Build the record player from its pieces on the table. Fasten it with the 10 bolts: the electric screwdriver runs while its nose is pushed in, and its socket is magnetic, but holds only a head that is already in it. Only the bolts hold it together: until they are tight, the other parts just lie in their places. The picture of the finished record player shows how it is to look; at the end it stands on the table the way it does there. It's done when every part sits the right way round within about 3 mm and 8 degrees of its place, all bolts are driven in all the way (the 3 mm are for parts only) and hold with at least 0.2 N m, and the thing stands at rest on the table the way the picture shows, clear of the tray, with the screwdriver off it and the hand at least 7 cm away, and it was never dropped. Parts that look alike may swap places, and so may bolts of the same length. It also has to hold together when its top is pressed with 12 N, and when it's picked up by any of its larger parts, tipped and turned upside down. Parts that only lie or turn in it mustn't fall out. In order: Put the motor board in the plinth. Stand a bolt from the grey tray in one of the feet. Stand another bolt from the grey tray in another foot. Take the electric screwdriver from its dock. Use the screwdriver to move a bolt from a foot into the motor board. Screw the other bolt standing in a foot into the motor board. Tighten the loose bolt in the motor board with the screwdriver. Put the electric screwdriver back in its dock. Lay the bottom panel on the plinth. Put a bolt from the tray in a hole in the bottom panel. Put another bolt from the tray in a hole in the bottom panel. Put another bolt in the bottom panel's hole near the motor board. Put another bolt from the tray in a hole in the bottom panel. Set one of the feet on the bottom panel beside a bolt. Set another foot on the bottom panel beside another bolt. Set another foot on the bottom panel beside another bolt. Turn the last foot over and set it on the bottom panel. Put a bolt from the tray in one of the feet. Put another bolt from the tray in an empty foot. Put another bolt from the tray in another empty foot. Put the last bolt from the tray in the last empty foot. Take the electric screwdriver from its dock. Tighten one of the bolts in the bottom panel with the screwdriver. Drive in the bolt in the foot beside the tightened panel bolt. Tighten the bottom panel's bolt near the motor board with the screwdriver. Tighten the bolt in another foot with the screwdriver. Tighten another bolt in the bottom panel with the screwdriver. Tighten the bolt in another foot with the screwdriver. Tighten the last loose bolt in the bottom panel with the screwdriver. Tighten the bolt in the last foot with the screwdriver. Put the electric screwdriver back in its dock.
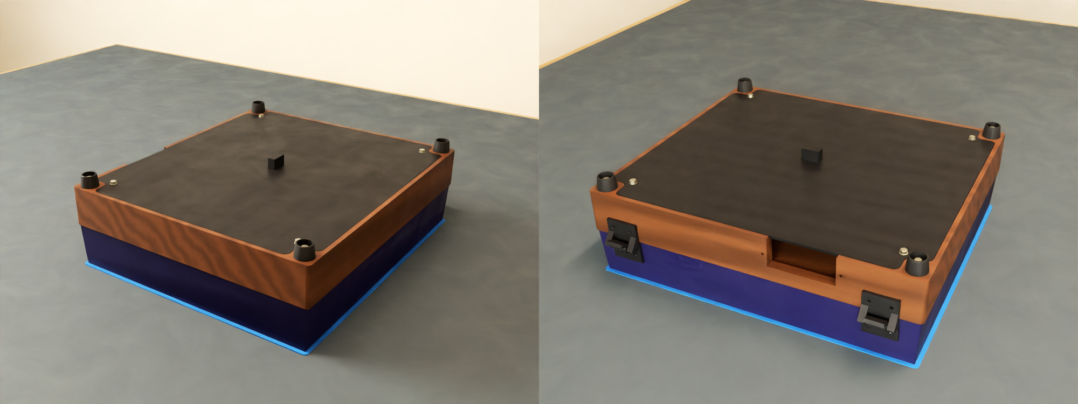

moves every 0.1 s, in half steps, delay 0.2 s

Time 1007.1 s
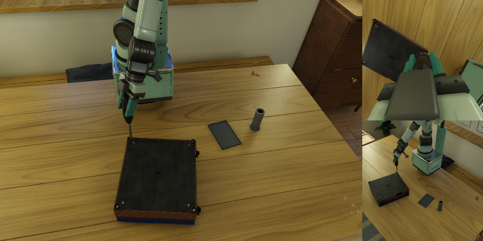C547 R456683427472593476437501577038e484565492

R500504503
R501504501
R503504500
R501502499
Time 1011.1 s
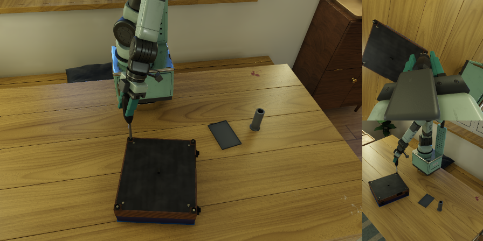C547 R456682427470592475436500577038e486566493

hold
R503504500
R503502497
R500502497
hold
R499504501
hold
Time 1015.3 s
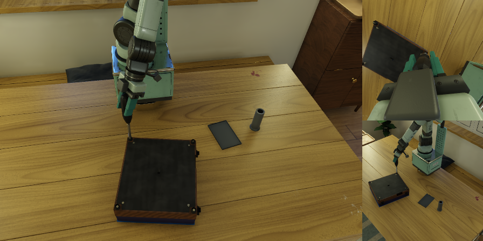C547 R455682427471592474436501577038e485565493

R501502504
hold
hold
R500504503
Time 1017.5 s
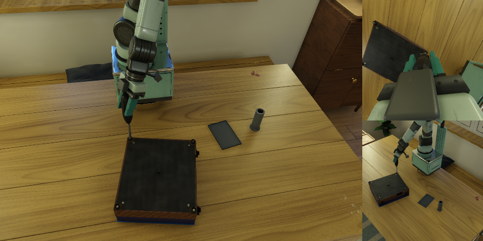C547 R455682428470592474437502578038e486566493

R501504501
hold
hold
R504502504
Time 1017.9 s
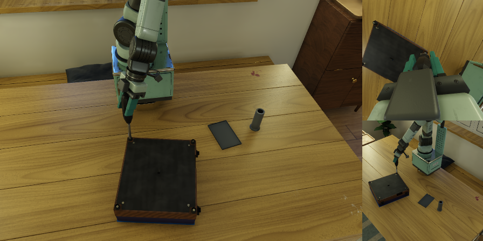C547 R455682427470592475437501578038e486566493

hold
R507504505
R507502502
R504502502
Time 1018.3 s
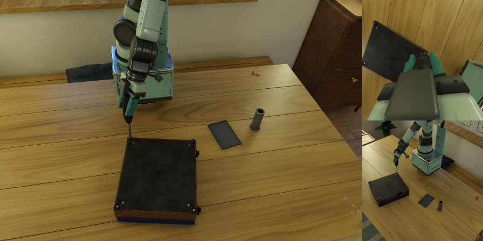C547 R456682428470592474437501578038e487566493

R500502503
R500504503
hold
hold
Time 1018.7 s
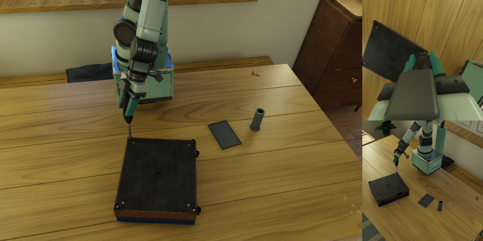C547 R456682428470592475437501578038e487566493

R501502501
R503502500
R506502500
R507502499
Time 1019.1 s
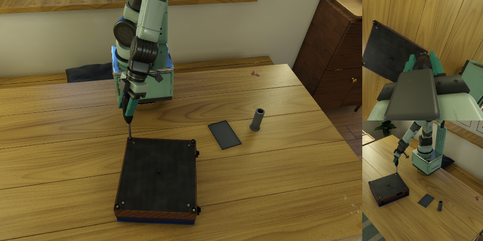C547 R456682427470592475437501578038e487566493

R506504498
R504502496
hold
R503502500
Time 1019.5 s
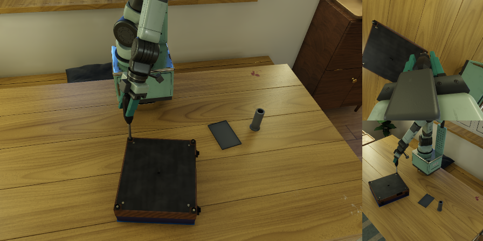C547 R456683427469592476437499578038e488566493

hold
hold
R503502500
hold
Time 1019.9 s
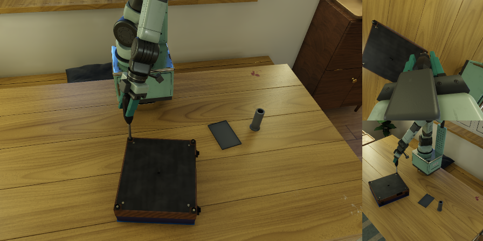C547 R456683427469592476437499578038e488566493

R501502499
R503502495
R502502493
hold
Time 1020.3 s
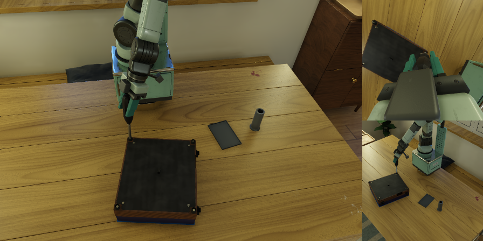C547 R456683427469592476437499578038e488566492

R500502494
R500502494
R499502493
hold
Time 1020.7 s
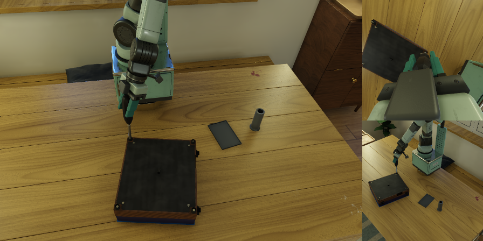C547 R456683426470592477437499578038e487566491

R498500494
hold
R496502496
R497504497
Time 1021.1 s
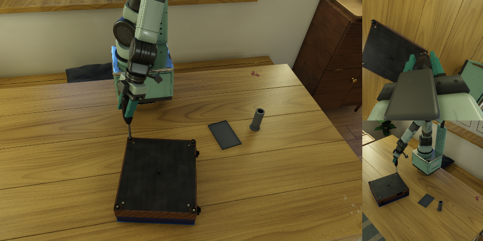C547 R455682426470593477437499578038e486566491

R496502498
hold
R497502500
R497504500
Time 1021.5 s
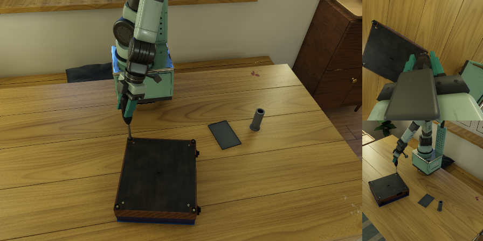C547 R455682426471593477437500578038e485566491

R496502501
R496502501
R499502499
hold
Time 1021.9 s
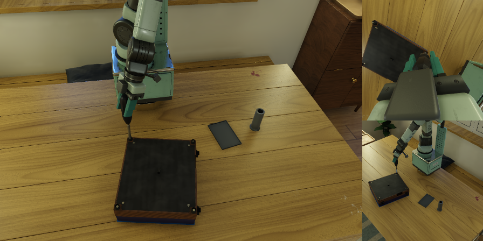C547 R455682427472593476437501578038e485565491

hold
R500504500
hold
R497502500
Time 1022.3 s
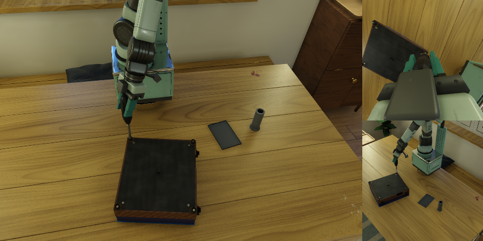C547 R455683427471593476437501578038e485565491

hold
R499502501
hold
hold
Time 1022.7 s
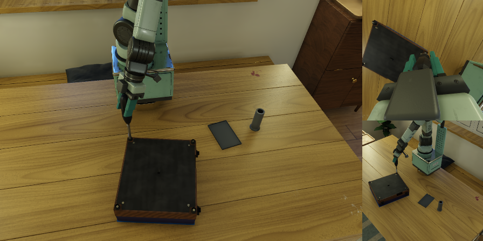C547 R455683427472593476437501578038e485565492

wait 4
Re551520500
hold
R500504500
hold
R500506500
hold
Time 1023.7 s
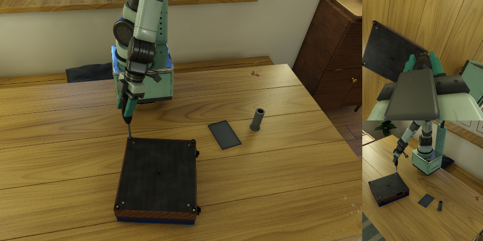C547 R455683427471593476437501578038e485565492

R497504500
hold
R497504500
R500506500
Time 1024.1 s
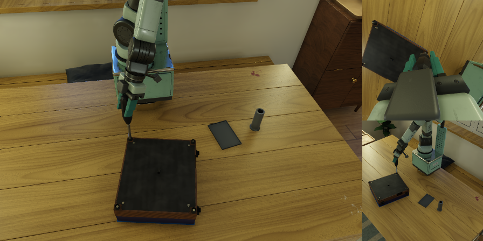C547 R455683427471593476437501578038e485566492

hold
hold
hold
hold
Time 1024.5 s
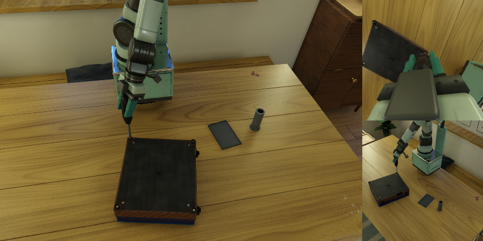C547 R455683427471593476437501578038e485566491

R497506500
hold
hold
hold
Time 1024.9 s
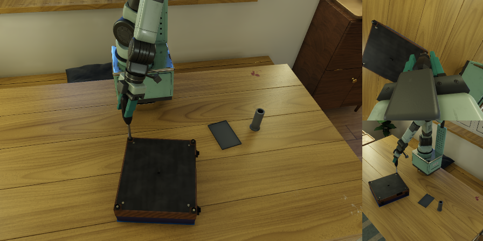C547 R455683427471593476437501578038e485566491

hold
hold
R499506501
hold
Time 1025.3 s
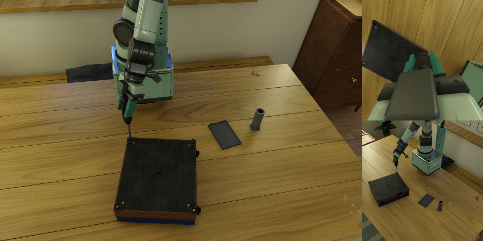C547 R455683427471593476437501578038e485566491

hold
hold
hold
hold
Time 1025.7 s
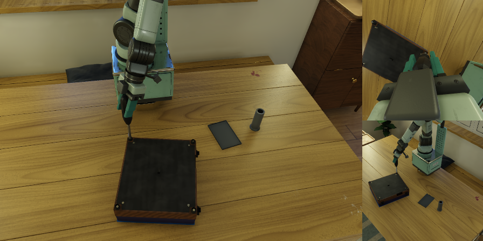C547 R455684427471593475437501578038e485566491

R500506500
hold
hold
hold
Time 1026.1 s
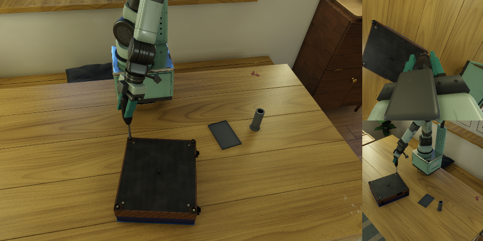C547 R455684427471593475437501578038e486566491

hold
hold
R497506500
hold
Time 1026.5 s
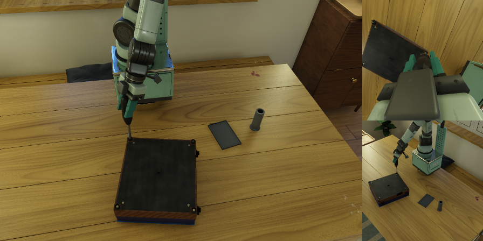C547 R455684427471593476437501578038e486566491

hold
hold
hold
hold
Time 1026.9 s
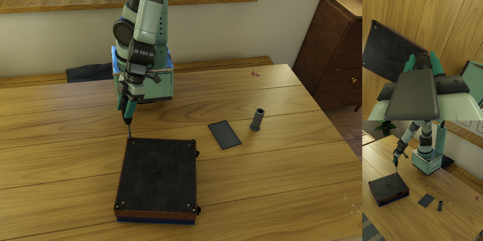C547 R455684427471593476437501578038e485566490

R499506501
hold
hold
hold
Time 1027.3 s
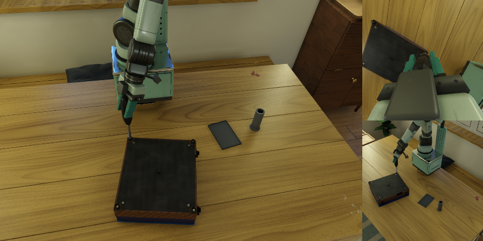C547 R455684427471593475437501578038e486566490

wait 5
Re529512496
hold
hold
hold
hold
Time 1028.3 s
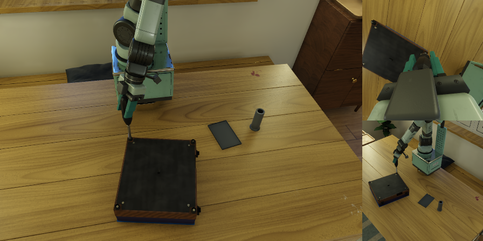C547 R455684427471593475437501578038e488567491

hold
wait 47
R499490501
R499470501
R500460482
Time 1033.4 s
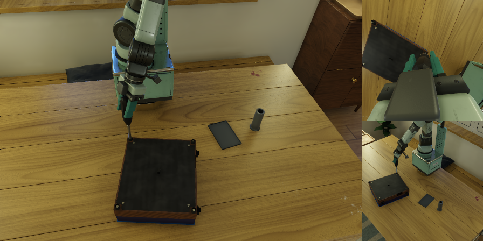C547 R455684427471593475437501578038e488567491

R502460451
R503470419500498500500
R504484403
R502494394
